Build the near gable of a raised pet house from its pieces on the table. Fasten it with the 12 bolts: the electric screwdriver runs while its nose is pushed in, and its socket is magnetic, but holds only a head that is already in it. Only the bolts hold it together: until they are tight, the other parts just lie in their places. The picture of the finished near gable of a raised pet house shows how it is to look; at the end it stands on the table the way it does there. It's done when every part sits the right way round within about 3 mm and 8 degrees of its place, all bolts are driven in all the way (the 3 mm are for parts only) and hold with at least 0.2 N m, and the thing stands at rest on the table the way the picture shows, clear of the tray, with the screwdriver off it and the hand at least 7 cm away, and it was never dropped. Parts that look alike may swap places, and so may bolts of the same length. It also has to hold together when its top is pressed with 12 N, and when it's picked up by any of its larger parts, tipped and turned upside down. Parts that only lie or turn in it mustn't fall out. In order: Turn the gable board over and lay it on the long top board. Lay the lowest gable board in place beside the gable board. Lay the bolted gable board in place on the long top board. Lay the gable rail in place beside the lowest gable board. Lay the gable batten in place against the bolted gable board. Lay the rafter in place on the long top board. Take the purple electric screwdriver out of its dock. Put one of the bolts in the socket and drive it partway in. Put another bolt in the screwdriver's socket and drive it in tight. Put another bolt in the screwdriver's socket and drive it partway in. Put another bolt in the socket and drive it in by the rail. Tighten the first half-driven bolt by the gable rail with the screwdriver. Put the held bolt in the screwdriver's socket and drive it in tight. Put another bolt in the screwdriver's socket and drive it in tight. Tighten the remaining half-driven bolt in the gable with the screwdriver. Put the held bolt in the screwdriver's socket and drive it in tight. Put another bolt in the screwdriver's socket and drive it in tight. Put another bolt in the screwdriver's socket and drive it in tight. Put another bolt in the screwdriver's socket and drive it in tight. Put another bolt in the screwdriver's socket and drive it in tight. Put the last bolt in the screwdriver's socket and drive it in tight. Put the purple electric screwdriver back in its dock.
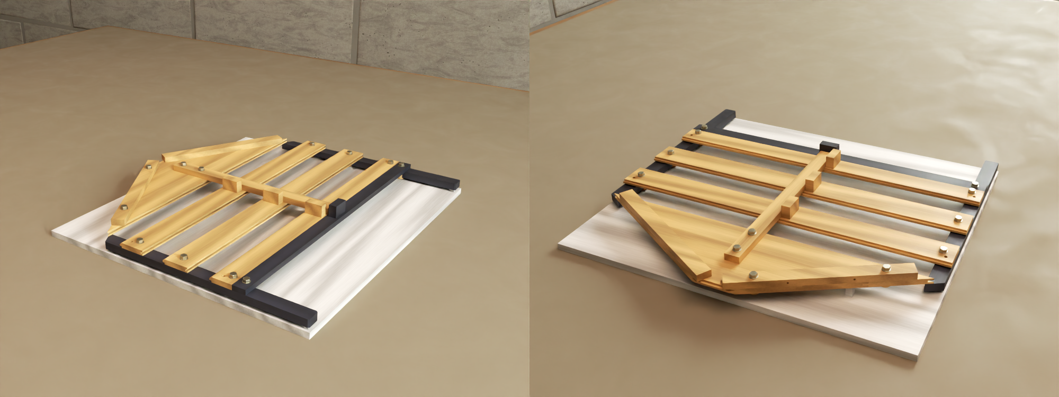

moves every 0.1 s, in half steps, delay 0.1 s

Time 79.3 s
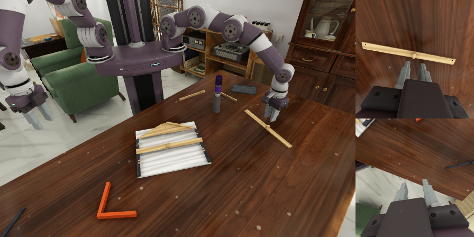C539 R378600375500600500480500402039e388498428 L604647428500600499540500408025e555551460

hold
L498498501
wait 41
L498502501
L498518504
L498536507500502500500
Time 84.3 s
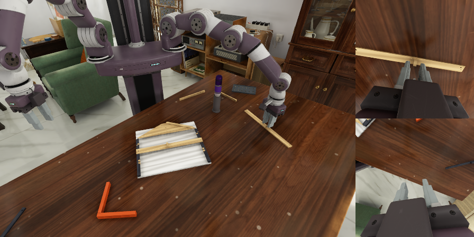C539 R379600375500600500480500402039e388498428 L604660429499600500539500408025e556563460

L500514503
hold
hold
hold
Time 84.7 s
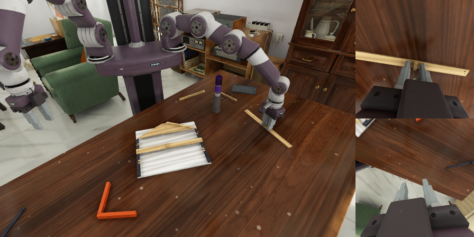C539 R378600375500600500480500402039e388498428 L604662429500600500539500408025e556565460

L498496501500500500475
hold
L498498501
hold
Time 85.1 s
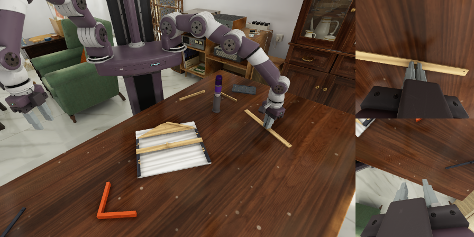C539 R378600375500600500480500402039e388498428 L604662429500600500539500408007e556565460

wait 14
L497486500
L493458498500502500500
L476440491500508500500
L445442481500518500500
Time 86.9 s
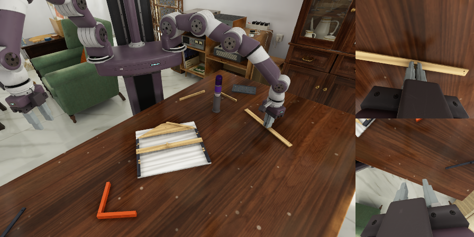C539 R379600375500600500480500402039e388498428 L603656428500600499538499407007e555556459

L417456473500526500500
L398472472501530502500
L391482475501532502500
L391488479500534503500
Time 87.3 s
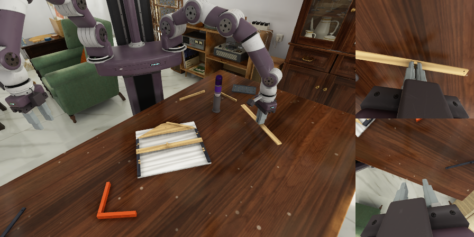C539 R378600375500600500480500402039e388498427 L585649423501600500519500402007e546540454

L393488481500536503500
L391488479501538502500
L392488477501542502500
L393492475500544503500
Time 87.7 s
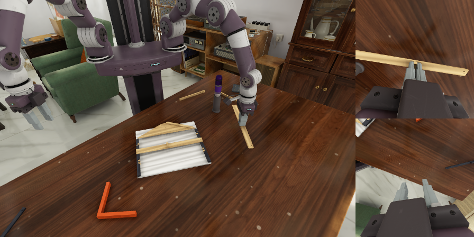C539 R378600375500600500480500402039e388498428 L562646418501600500492500400007e534531449

L392496474500546503500
L394496473498546501500
L393496471498548501500
L394496473500550503500
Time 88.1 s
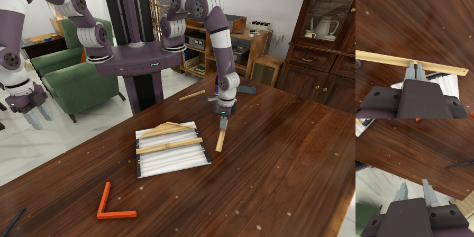C539 R378600375500600500480500402039e388498428 L540645412501600499460499408007e520528443

L395498471501552502500
L396498469498552501500
L396498466498552501500
L397498460500552503500
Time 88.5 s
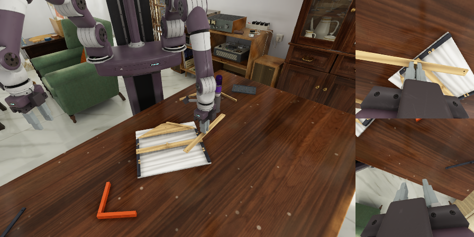C539 R378600375500600500480500402039e388498428 L517645406501600499429500430007e506527438

L401500455500550503500
L404502450498546501500
L407506450498544501500
L408514452500542503500
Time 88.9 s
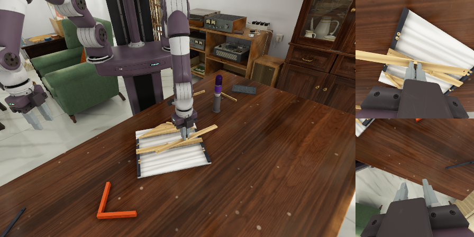C539 R378600375500600500480500402039e388498428 L496646396500600499409500459007e492530434

L424524462500534503500
L454532479498520501500
L481530495498510501500
L494518499
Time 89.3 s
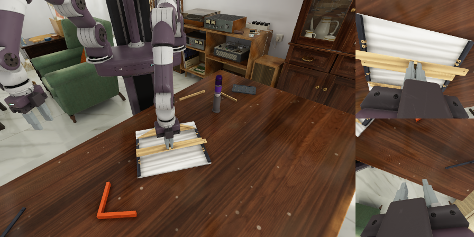C539 R378600375500600500480500402039e388498428 L483651390500600500402500479007e486538431

L497508500
hold
L500500503
hold
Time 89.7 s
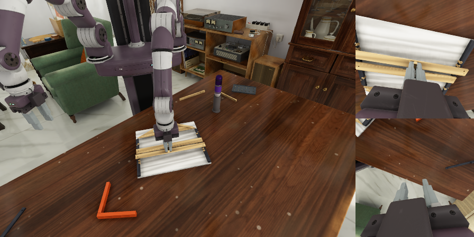C539 R378600375500600500480500402039e388498428 L482653389499600499402499480007e485539430

hold
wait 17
L501502502
L503512500499500498500
L503518500
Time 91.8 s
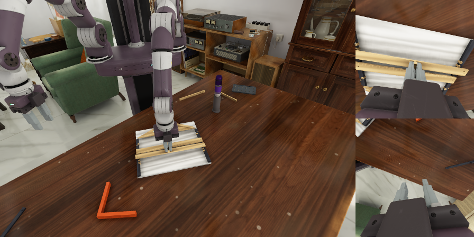C539 R378600375500600500480500402039e388498428 L482654389499600499402499480007e485541430

L500516500
L501512502
L501508502
L501506502
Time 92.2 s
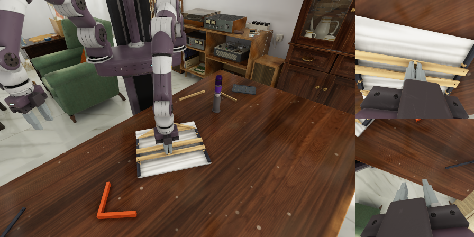C539 R378600375500600500480500402039e388498428 L482658389500600499402500480007e485543430

hold
hold
hold
hold
hold
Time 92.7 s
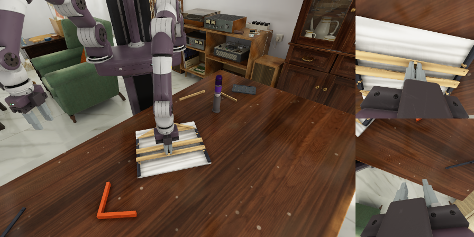C539 R378600375500600500480500402039e388498427 L482658389500600499402500480007e485543429

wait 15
L501504502
L502500503
L504498502
L504496502
hold
L502500503
